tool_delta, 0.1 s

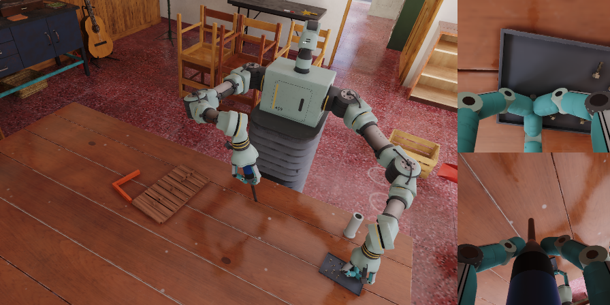R 141 774 790, 32 95 -6, 94 -31 17, 22, tips 0 -19 146, 15 8 146, -19 8 146. L 530 996 555, 0 100 0, -100 0 -8, 0, tips 0 8 131, 7 -5 131, -6 -4 130. Base. Camera 997, 5 64 77, 100 -8 0

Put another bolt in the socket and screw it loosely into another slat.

R499500499500500500485t498521488i481488488m528480479 L499500503500500500500t500498499i497502499m502502500 B500500500
